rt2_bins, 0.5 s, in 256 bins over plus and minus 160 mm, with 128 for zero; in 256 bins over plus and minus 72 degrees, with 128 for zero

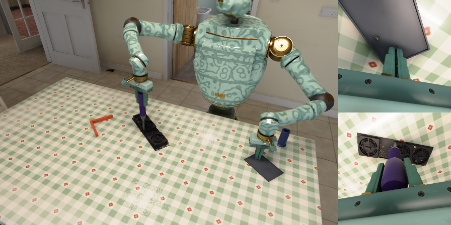R 495 -310 204, 1 0 -100, -21 -98 0, 37. L 422 270 15, 0 -1 -100, 25 -97 1, 2. Base. Camera 1306 205 821, -74 -34 -58, -42 91 1

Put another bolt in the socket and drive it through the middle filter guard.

0 128 128 128 128 128 128 192 128 128 128 128 128 128 243 128 128 128
